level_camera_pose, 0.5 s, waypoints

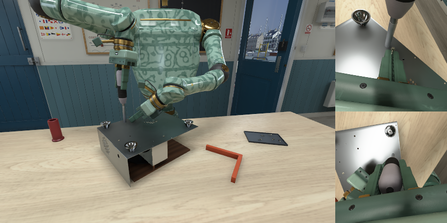R -172 109 568, -15 98 -11, -71 -3 70, 31. L -140 244 573, -77 61 21, 27 1 96, 2. Base. Camera 364, 0 35 94, 100 1 0
R457527392485598489429497570031 L465561393423561521527501596002 B500500500

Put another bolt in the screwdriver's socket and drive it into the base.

R458528391483598491429494570021 L465565394426563521528500596000
